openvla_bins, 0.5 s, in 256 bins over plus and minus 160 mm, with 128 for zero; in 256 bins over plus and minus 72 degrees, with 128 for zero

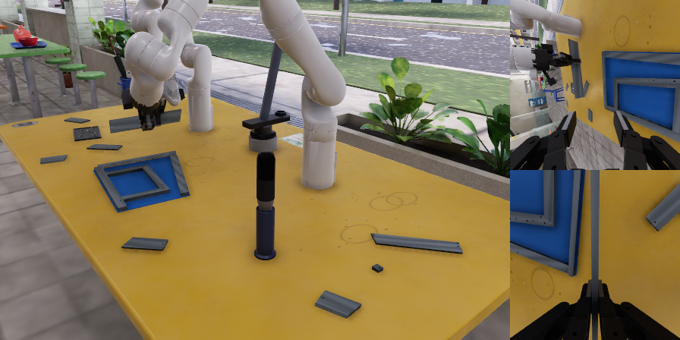R -332 -174 1472, 2 95 32, -60 -24 76, 5. L -298 -150 1156, -30 25 92, 24 95 -18, 54. Camera 536, 0 -92 -39

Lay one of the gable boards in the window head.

135 70 63 115 134 122 0 119 137 151 129 127 125 161
